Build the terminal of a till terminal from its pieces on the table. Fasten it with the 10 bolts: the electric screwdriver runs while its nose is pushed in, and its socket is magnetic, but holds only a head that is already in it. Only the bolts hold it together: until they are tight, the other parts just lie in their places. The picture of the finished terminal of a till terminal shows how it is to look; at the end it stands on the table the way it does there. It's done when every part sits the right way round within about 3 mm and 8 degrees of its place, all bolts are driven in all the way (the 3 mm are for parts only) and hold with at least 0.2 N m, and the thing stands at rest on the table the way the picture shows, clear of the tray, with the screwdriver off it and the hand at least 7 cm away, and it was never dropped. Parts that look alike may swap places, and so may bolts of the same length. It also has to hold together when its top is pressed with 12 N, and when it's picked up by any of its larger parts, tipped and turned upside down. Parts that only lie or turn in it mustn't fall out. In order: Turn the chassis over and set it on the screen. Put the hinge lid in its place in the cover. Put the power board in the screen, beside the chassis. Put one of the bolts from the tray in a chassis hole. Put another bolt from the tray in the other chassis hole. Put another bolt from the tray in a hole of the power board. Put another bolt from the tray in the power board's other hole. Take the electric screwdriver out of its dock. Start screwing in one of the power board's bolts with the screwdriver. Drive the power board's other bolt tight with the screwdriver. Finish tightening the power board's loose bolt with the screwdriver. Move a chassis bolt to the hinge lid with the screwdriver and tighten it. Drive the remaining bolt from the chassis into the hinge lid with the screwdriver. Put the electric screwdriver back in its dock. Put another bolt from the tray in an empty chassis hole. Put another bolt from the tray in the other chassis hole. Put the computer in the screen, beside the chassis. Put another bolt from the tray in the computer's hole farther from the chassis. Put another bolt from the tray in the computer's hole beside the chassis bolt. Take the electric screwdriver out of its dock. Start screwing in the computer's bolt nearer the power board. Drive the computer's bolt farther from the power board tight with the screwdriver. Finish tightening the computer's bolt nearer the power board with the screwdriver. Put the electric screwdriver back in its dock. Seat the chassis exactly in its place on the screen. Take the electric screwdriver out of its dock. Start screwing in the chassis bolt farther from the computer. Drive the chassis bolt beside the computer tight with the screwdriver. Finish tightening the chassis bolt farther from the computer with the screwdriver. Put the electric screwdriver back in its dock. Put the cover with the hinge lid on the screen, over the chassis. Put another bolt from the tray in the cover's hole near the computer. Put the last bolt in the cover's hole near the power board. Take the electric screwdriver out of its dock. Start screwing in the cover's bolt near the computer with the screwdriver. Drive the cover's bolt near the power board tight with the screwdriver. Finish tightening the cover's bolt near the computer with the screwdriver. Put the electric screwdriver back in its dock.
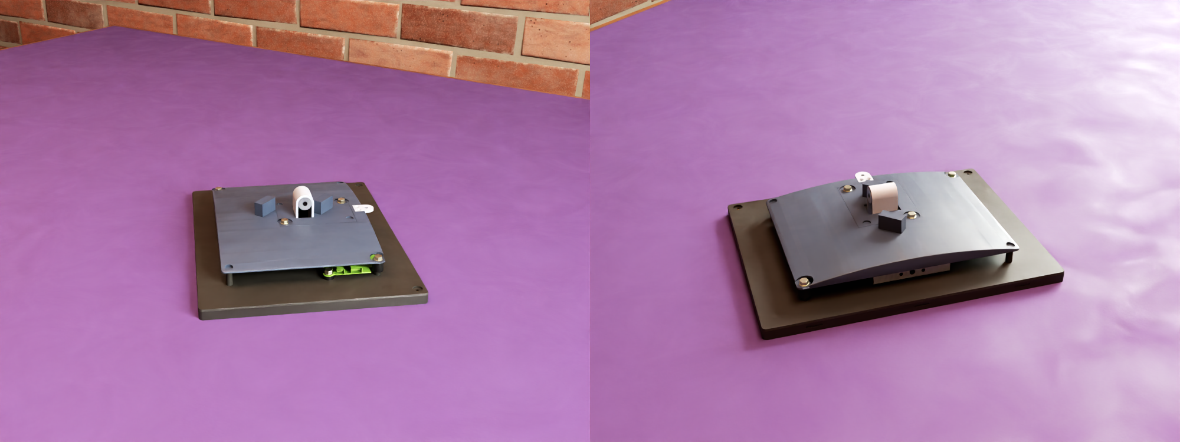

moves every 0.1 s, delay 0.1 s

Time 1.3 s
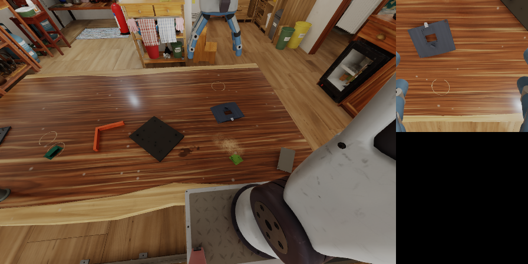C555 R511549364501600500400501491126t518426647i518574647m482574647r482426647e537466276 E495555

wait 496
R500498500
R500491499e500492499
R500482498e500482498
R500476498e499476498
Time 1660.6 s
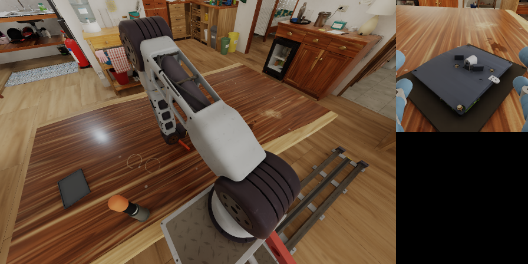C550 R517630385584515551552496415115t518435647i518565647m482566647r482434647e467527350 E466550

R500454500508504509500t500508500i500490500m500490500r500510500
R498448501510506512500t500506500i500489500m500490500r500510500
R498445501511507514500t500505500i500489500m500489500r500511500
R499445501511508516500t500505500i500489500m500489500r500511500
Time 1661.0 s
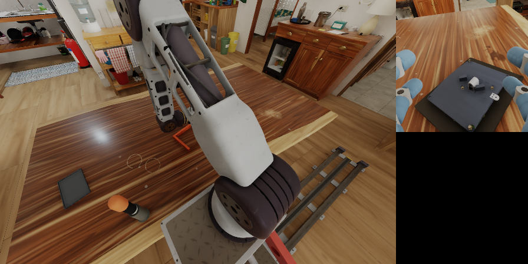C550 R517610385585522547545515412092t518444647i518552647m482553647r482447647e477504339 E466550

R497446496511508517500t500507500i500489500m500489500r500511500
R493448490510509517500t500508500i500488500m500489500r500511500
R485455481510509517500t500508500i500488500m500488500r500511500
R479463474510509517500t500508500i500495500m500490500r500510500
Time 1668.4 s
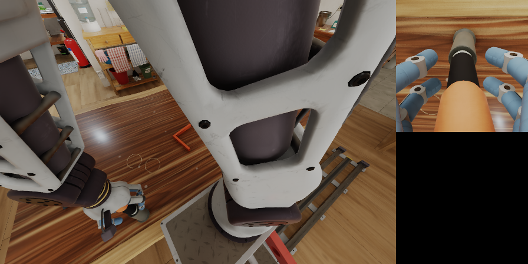C550 R444616274505600500415504448050t518467647i518533647m482533647r482467647e490473274 E466550

R500502500
hold
hold
hold
hold
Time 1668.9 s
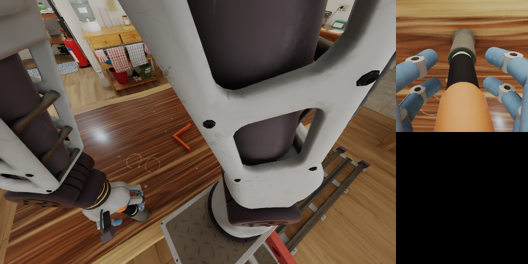C550 R444616273505600500415504448050t518467647i518533647m482533647r482467647e491472274 E466550

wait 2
Rt500502500i500497500m500498500r500503500
Rt500505500i500495500m500495500r500505500
Ri500495500r500505500
Rt500505500i500495500m500495500r500505500
Rt500505500i500495500m500495500r500506500
Rt500505500i500495500m500495500r500506500
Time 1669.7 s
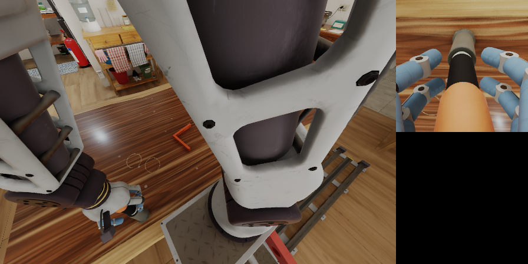C550 R444616273505600500415504448040t518472647i518528647m482528647r482472647e491472274 E466550

Rt500505500i500495500m500495500r500506500
Rt500505500i500495500m500495500r500506500
Rt500505500i500495500m500495500r500506500
Rt500505500i500495500m500495500r500506500
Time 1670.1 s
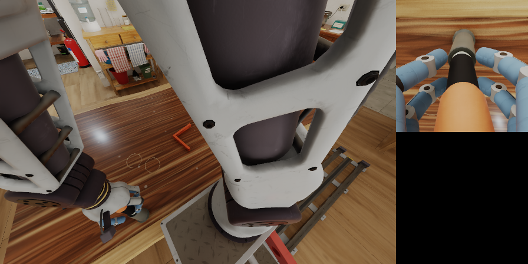C550 R444616273505600500415504448026t518479647i518521647m482521647r482480647e491472274 E466550

Rt500505500i500495500m500495500r500506500
Rt500505500i500495500m500495500r500506500
Rt500505500i500495500m500495500r500506500
Rt500505500i500495500m500495500r500506500
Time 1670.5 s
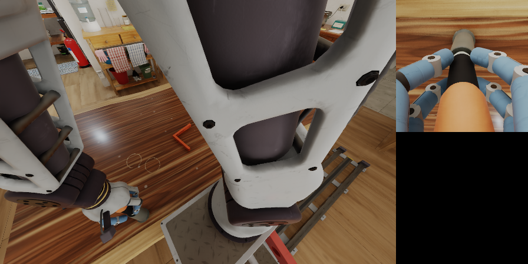C550 R444616273505600500415504448014t518486647i518515647m482516647r482487647e491472274 E466550

Rt500505500i500495500m500495500r500506500
Rt501500500i500494500m500495500r500501499
Rt500499500i500499500m500497500
Rt500505498i500493497m500494497r500509496
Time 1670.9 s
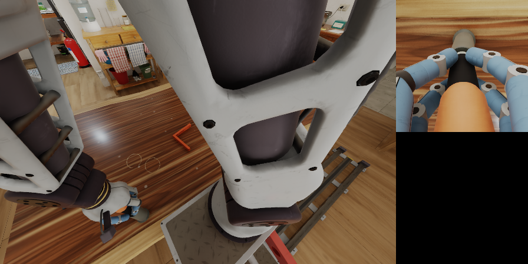C550 R444616273505600500415504448008t519488647i518511648m482511647r482489647e491472274 E466550

Rt500511496i500487494m500487494r500516494
Rt500514494i500481491m500482491r500522491
Ri500482491r500520491
Ri500482491
